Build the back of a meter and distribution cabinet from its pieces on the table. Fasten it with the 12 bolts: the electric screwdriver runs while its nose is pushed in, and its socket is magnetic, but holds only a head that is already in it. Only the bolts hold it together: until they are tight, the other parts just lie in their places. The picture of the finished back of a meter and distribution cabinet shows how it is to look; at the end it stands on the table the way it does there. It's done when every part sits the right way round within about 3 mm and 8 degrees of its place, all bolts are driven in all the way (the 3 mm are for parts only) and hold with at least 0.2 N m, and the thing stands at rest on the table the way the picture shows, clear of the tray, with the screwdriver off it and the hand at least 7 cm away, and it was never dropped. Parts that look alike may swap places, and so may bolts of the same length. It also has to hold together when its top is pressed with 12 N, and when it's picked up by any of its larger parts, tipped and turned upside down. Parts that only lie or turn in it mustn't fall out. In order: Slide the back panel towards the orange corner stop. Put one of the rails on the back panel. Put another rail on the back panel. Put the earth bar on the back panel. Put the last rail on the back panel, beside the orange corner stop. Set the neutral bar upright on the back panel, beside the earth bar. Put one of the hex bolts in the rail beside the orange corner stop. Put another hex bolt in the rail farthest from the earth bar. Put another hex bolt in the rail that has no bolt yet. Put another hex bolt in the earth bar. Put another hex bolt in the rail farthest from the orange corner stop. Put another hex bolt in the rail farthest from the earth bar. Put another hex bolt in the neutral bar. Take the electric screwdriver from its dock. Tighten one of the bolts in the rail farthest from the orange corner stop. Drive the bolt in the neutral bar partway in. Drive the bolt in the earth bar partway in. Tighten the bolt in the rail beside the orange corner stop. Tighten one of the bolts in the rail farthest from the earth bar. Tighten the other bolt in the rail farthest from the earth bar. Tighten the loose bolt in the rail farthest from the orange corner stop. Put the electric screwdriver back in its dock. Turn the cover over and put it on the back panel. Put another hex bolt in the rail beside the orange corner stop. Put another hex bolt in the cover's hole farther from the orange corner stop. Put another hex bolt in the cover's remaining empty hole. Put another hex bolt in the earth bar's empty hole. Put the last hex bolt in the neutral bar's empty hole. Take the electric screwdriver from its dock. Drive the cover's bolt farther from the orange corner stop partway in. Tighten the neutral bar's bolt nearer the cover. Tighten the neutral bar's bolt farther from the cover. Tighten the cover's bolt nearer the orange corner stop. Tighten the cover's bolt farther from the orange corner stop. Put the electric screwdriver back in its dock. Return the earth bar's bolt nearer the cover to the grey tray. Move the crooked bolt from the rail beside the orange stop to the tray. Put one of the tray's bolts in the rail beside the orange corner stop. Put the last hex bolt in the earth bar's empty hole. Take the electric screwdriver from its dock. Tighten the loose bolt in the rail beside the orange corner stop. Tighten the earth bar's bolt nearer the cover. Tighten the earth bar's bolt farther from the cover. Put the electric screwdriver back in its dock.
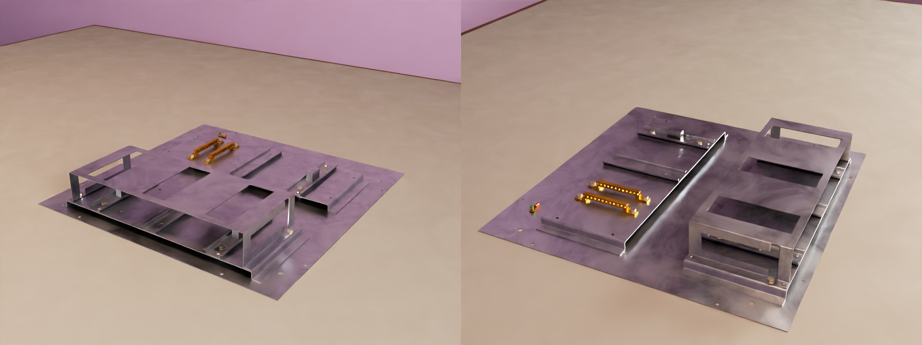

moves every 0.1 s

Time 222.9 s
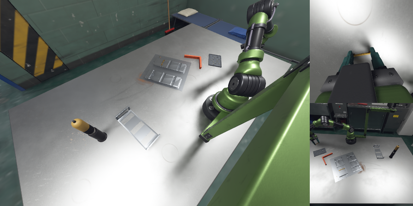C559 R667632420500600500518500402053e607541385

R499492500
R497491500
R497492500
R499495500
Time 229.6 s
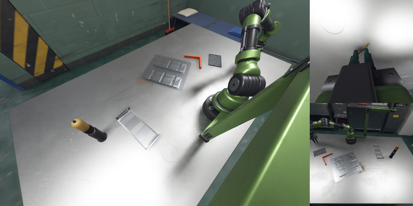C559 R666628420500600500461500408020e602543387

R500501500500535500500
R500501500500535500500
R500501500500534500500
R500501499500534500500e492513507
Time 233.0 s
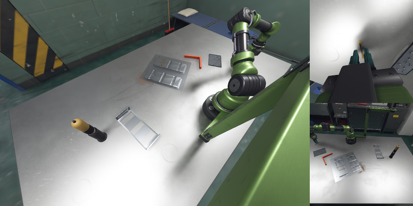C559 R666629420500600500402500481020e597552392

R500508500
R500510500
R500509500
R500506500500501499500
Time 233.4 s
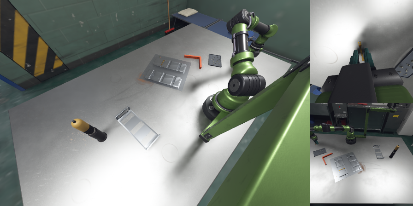C559 R666632420500600500402500481020e597553393

hold
R499501500500500500500
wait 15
R500501500500500500481
hold
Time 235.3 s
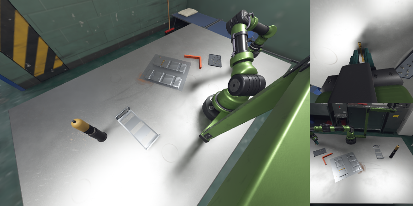C559 R666633420500600500402500482020e597554393

hold
hold
R500501500
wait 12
R500500500
R499495500
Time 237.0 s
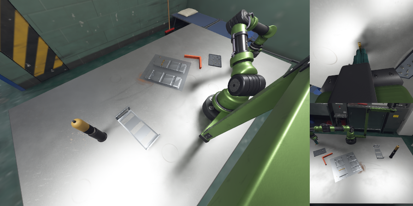C559 R666633420500600500402500482003e597554393

R497489500500498500500
R486485501500493500500
R474485501500488500500
R462486502500482500500
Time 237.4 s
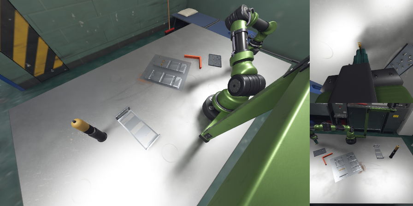C559 R660627420500600500404501472003e591548391

R453487503500478500500
R449488503499476500500
R448489502499476501500e464480482
R446492500499475501500
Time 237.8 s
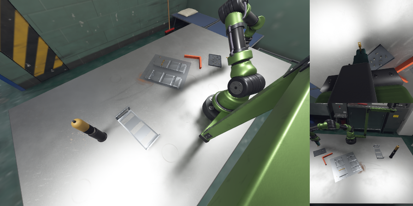C559 R638622421500600500420501440003e575538384

R445494499500475500500
R446496501500475500500
R448496502499475501500
R447496502499475501500
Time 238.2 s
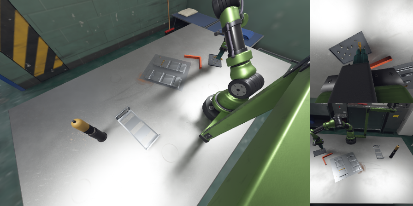C559 R614620421500600500449500414003e562530373

R445496502500475500500
R445498503500474500500
R446499503500475501500e482496481
R447499502500475500500
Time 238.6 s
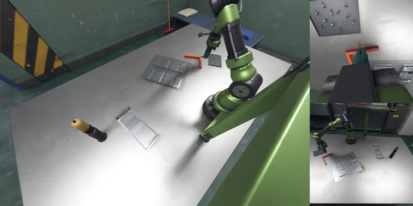C559 R590618422500600500486500401003e553526363

R447499501500475500500
R447500502499475501500
R447501503499475500500
R447502502500475500500
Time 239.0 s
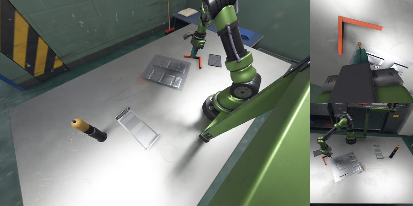C559 R566618423500600500525500403003e547526357

R447503502500475501500
R447503502500475501500
R447503502500475500500
R446505502500475500500
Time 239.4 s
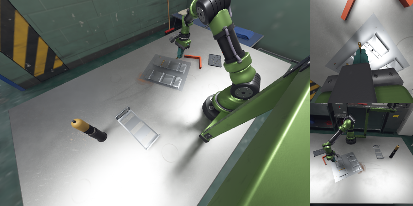C559 R542620424500600500560499420003e542528354

R446508502500475501500
R448508502500475501500
R451508502501477500500
R458509502501480500500
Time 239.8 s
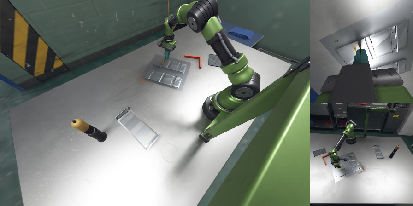C559 R519623425501600500585499448003e537535356

R467509501500484501500
R481510501500491501500
R492510500500496501500
R498507500
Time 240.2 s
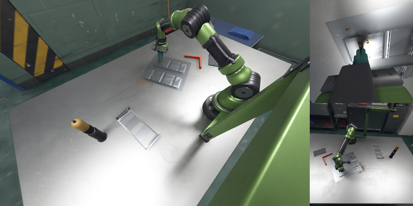C559 R509627425500600500593500463003e534540358

R500502500
hold
hold
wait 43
R500502500
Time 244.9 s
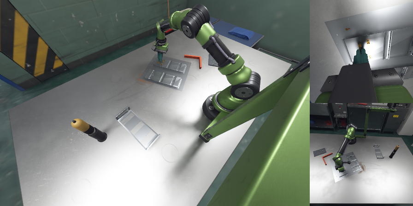C559 R509628425500600500593500463003e534540358

R500504500500500499500
R500505500
R500505500
R500504500
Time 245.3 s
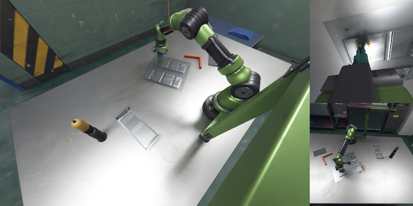C559 R509630425500600500593500463003e534541358

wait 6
R500501500500500500514
R500501500500500500509
hold
hold
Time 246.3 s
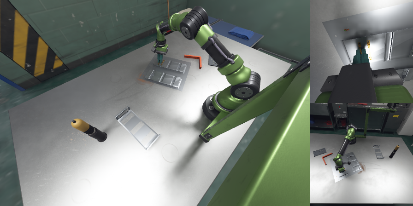C559 R510630425501600500593499463013e534541358

hold
hold
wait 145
R500497500
R501492500500500500508
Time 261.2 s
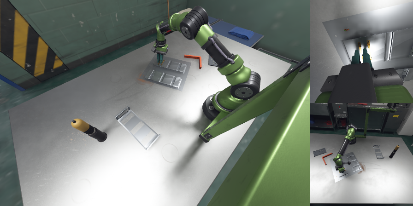C559 R509630425500600500593500463012e534541358

R510486500e503491495
R523483499
R535482500
R545485501500499500500
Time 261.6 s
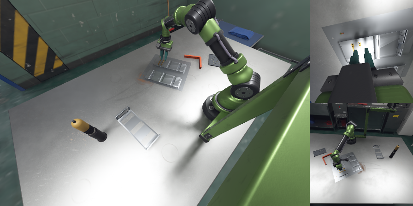C559 R519623425500600500593500463020e538534356

R550488501
R553491502500499500500
R553493502
R552495501499499499500
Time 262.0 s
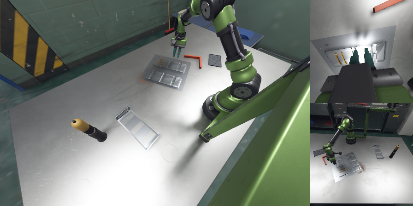C559 R542619426500600500593501464020e547525357

R551496501
R551498501500499500500
R551499501500498500500
R551500500
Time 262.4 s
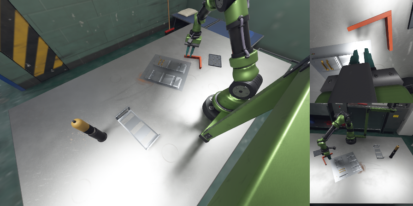C559 R565618426500600500594500467020e557521360

R551502500e517497509
R552502500500499500500
R553503501
R554503501500499499500
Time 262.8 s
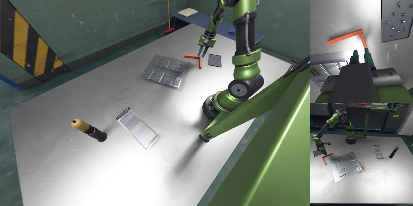C559 R588618426500600500595500468020e566520364

R554506500500499499500
R553509501500499500500
R552510502500499500500
R552511501
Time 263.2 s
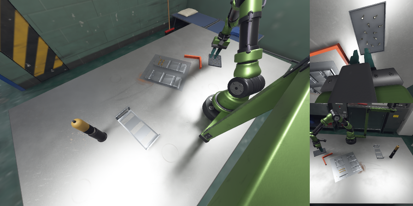C559 R612622427500600499595500469020e577522372

R547511500501499500500
R541510500
R528510500500499499500
R514511500
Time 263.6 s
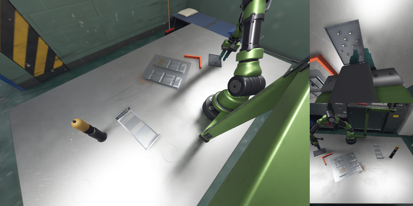C559 R629627427500600500596500471020e587527377

R505509500
hold
hold
hold
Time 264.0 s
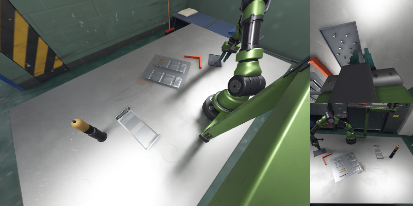C559 R631629427500600500596500471020e588528378

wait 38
R500500500500500500490
hold
R500501501
R500503501
R500505501
R500505501e499504504
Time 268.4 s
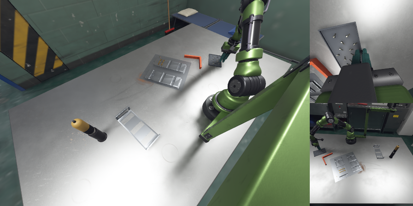C559 R631630427500600500596500471010e588529379

R500505500
R500504500
hold
hold
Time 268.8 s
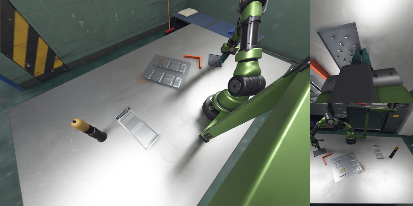C559 R631632427500600500596500471010e588530380

hold
hold
hold
R500500500500500501490
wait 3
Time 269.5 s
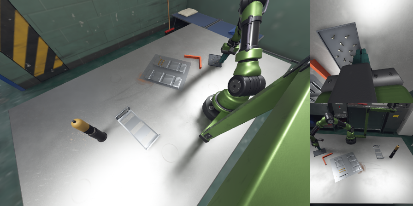C559 R631632427500600500596500471003e588530380

hold
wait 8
R500500500500499500500
R501500500500497500500
R503500501500494500500
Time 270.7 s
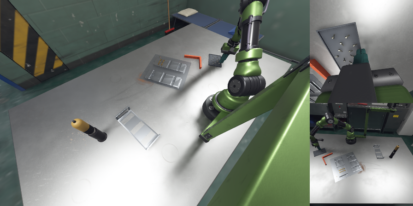C559 R631632427499600500596501473003e588530380

R505500501500490499500
R508500502500487499500
R510500502500484500500
R512501503500481499500
